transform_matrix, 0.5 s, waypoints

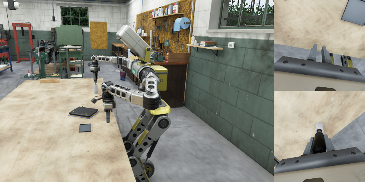R 393 -643 924, -1 0 -100, -50 -86 0, 33. L 330 309 871, 1 0 -100, 0 -100 0, 17. Base. Camera 400 1490 1395, -20 -94 -28, -98 20 2
right matrix: 0.864 -0.504 -0.007 0.393 -0.504 -0.864 0.000 -0.643 -0.006 0.003 -1.000 0.924; gripper: 0.033
left matrix: 1.000 0.002 0.005 0.330 0.002 -1.000 -0.003 0.309 0.005 0.003 -1.000 0.871; gripper: 0.017
base: 0.000 0.000 0.000

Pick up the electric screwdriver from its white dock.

right matrix: 0.863 -0.505 -0.007 0.393 -0.505 -0.863 0.000 -0.643 -0.006 0.004 -1.000 0.944; gripper: 0.023
